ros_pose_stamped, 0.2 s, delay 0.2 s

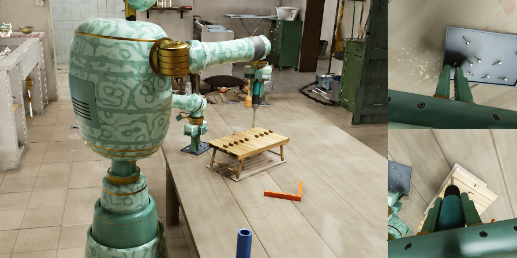R 597 -143 1035, 0 0 -100, 71 -71 0, 31. L 385 8 785, 1 0 -100, 99 15 0, 9. Base. Camera -816 -1275 1507, 64 69 -34, 74 -67 2
right_pose: {position: {x: 0.5967, y: -0.1434, z: 1.0351}, orientation: {x: -0.924, y: -0.381, z: 0.001, w: 0.001}}
right_gripper: {position: 0.0310}
left_pose: {position: {x: 0.3852, y: 0.0083, z: 0.7846}, orientation: {x: 0.654, y: 0.757, z: 0.001, w: 0.002}}
left_gripper: {position: 0.0088}
base: {forward: 0.0000, left: 0.0000, turn_left: 0.000}

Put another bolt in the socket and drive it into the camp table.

right_pose: {position: {x: 0.5963, y: -0.1435, z: 1.0304}, orientation: {x: -0.924, y: -0.382, z: 0.002, w: 0.001}}
right_gripper: {position: 0.0000}
left_pose: {position: {x: 0.3857, y: 0.0082, z: 0.7845}, orientation: {x: 0.654, y: 0.757, z: 0.001, w: 0.002}}
left_gripper: {position: 0.0094}
